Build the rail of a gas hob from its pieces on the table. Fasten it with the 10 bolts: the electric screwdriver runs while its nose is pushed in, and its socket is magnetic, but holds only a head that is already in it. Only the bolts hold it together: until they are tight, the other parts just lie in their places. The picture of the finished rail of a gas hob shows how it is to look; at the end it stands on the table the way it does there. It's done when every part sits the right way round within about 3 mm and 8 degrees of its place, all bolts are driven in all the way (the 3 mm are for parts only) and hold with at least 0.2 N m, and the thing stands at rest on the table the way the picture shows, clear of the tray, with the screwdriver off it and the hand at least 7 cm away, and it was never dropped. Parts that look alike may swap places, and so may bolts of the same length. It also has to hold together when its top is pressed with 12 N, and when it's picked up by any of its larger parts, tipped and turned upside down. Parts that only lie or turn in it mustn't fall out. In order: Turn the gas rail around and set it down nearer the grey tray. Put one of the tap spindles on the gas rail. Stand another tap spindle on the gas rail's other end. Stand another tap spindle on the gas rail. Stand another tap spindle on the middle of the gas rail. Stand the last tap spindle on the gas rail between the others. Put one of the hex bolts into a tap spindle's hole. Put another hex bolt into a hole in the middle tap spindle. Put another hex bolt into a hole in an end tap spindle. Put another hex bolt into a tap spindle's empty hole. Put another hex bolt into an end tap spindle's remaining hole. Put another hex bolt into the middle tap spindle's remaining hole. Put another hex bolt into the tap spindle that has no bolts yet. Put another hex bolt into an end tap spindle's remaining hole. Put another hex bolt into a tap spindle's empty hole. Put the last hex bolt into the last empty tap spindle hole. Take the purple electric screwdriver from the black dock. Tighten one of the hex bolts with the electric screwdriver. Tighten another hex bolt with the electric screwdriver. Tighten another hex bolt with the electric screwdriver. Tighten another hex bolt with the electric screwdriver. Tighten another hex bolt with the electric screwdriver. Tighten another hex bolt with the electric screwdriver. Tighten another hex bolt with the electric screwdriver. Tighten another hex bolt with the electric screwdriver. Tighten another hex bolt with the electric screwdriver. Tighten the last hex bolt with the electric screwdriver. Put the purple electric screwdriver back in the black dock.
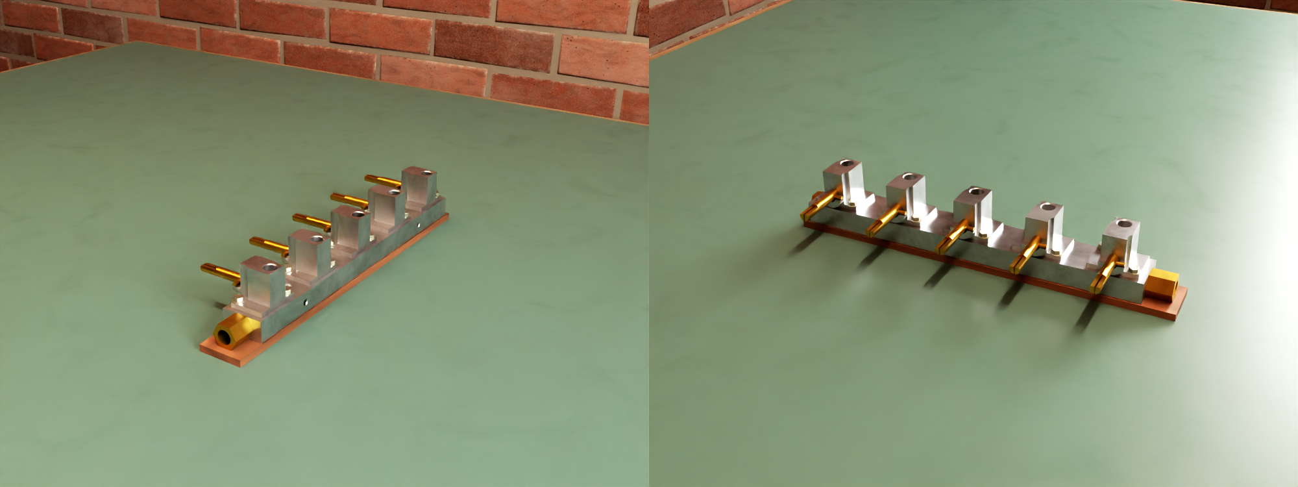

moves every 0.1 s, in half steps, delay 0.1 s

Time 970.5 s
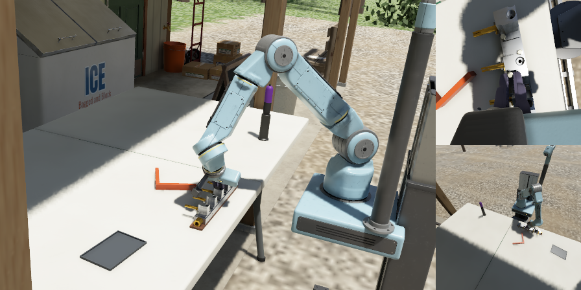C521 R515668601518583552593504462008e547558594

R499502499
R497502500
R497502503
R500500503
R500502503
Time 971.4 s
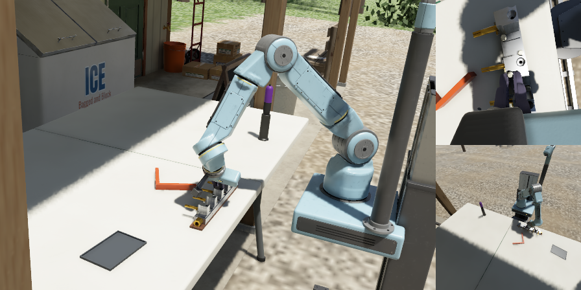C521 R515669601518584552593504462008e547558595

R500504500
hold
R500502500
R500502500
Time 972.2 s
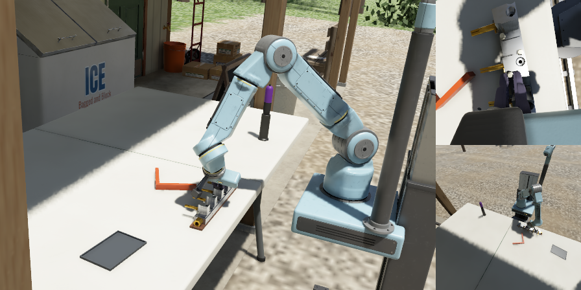C521 R515670601517584551593504462008e546558594

R500504500499500501500
R500502500499500501500
R499502499499500501500
R499504499
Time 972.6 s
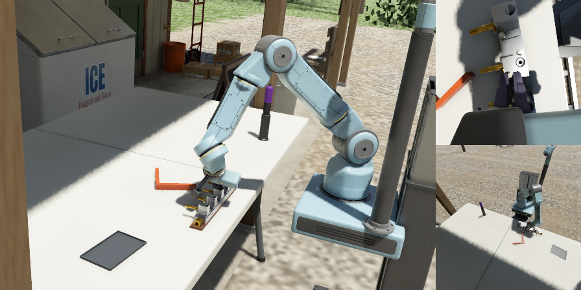C521 R515670601517585551592505462008e546558595

R499504499499500501500
R500504500
hold
hold
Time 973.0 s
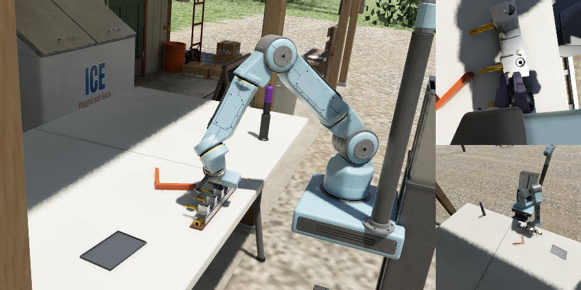C521 R515670601516585550592505462008e546558595

R500502500
hold
hold
hold
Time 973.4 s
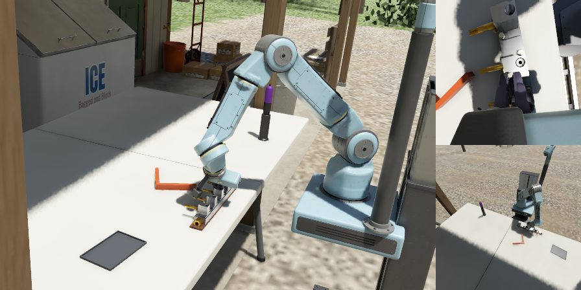C521 R515670601516585550592505462008e546558595

R500500500
hold
hold
hold
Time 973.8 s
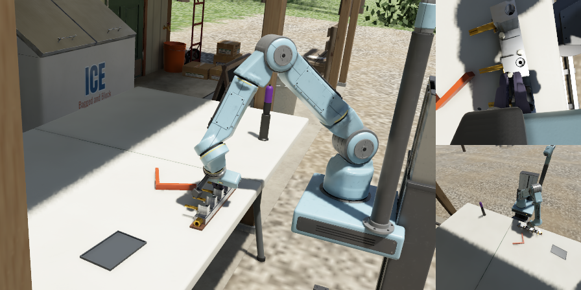C521 R515670601516585550592505462008e546558595

hold
hold
hold
hold
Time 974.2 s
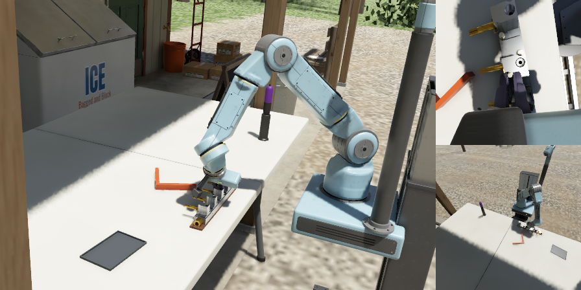C521 R515670601516585550592505462008e546558595

hold
hold
hold
hold
hold
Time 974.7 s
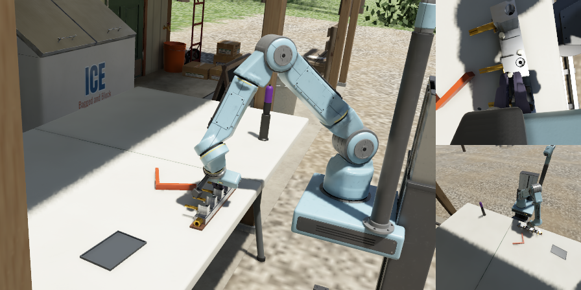C521 R515670601516585550592505462008e546558595

hold
hold
hold
hold
R500500500499500499500
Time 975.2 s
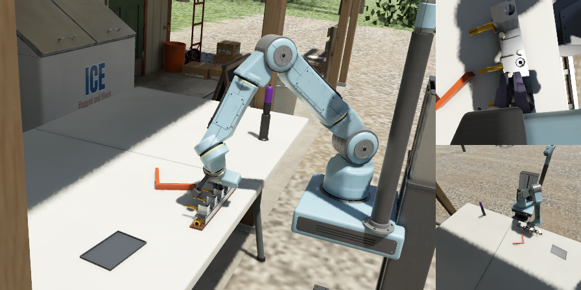C521 R515670601516585550592505462008e546558595

R500500500492500497500
R500500500486500496500
R500500500490500498500
hold
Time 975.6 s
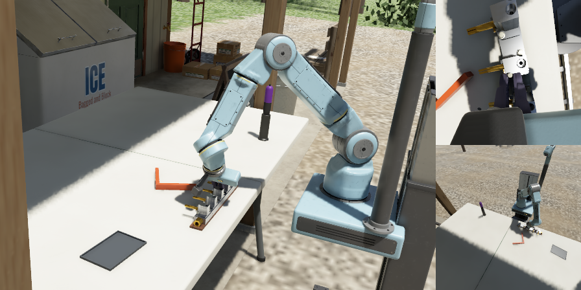C521 R515670602518588544592501462008e546557598

hold
R500500500499500501514
hold
hold
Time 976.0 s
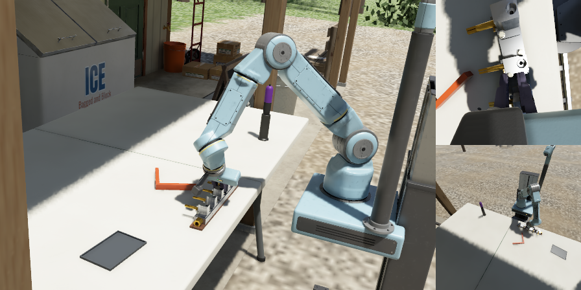C521 R515670601517588544593501462021e547557599

R500500500500502500492
hold
hold
hold
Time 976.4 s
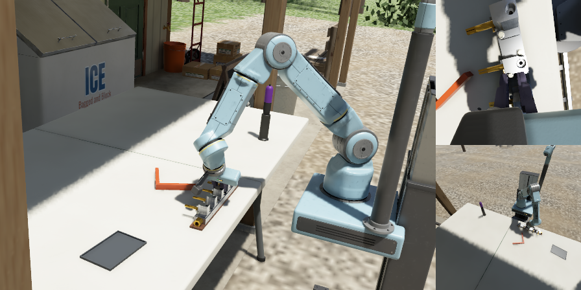C521 R515670601518588543592501461014e547557599

R499500501
R497500503
hold
hold
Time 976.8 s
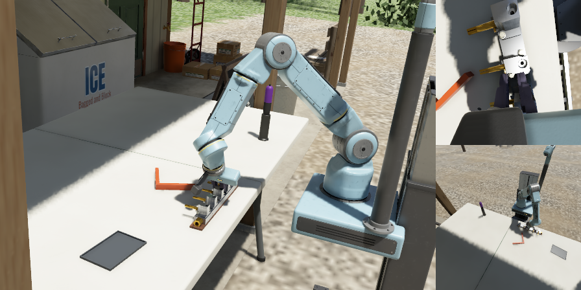C521 R515670602518588543592501461014e546557599

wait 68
R499494499
R497482494
R496472490
R496464487
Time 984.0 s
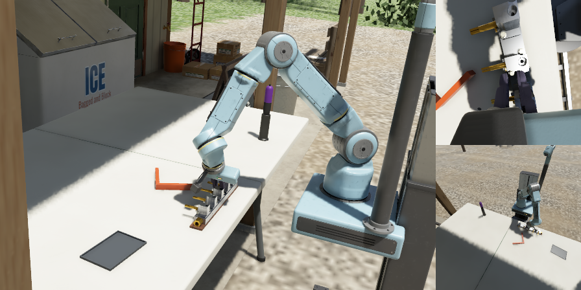C521 R515668601518588543592501461014e547556599

R498460491499498499533
R503460503496494498500
R506460516493494498500
R507460523493492498500
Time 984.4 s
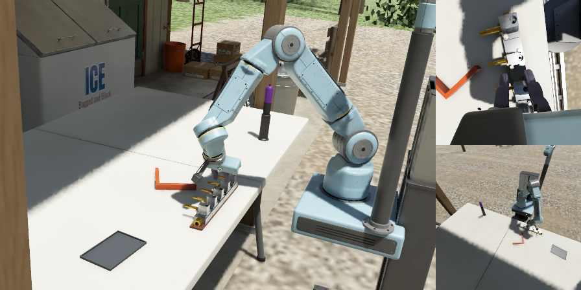C521 R515658601517590541593499464040e554550602

R507460526493492498500
R508458527492492500500
R508454527492490500500
R510452529492490500500
